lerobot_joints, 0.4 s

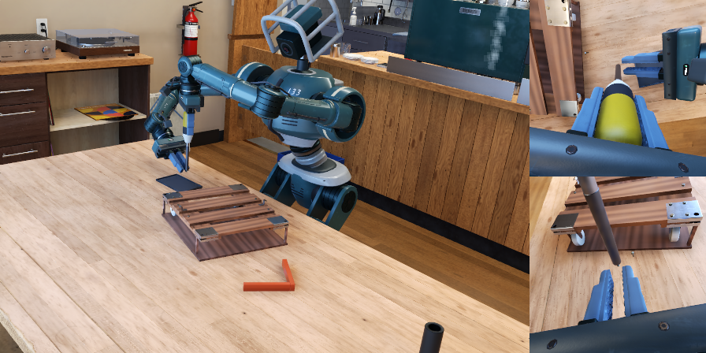R joints 66 64 -82 107 -48 48 -74, 419 -135 104, 0 85 -53, 100 -1 0, 13. L joints 101 -7 -81 71 -81 101 -124, 420 -111 246, -1 1 -100, -40 -92 0, 35. Torso joints 317. Base. Camera 1506 1363 803, -65 -66 -36, -73 68 8
{"right_j1.pos": 65.7, "right_j2.pos": 64.0, "right_j3.pos": -82.0, "right_j4.pos": 106.6, "right_j5.pos": -47.8, "right_j6.pos": 48.2, "right_j7.pos": -73.9, "right_grip.pos": 12, "left_j1.pos": 101.5, "left_j2.pos": -6.6, "left_j3.pos": -81.2, "left_j4.pos": 71.0, "left_j5.pos": -81.0, "left_j6.pos": 101.1, "left_j7.pos": -124.2, "left_grip.pos": 32, "t1.pos": 317.4, "forward.pos": 0.0, "left.pos": 0.0, "turn_left.pos": 0.0}

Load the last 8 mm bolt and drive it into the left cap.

{"right_j1.pos": 78.3, "right_j2.pos": 59.5, "right_j3.pos": -89.3, "right_j4.pos": 110.4, "right_j5.pos": -68.1, "right_j6.pos": 53.2, "right_j7.pos": -46.1, "right_grip.pos": 12, "left_j1.pos": 101.9, "left_j2.pos": 1.3, "left_j3.pos": -81.3, "left_j4.pos": 74.6, "left_j5.pos": -80.2, "left_j6.pos": 102.1, "left_j7.pos": -113.7, "left_grip.pos": 0, "t1.pos": 317.5, "forward.pos": 0.1, "left.pos": 0.0, "turn_left.pos": 0.0}
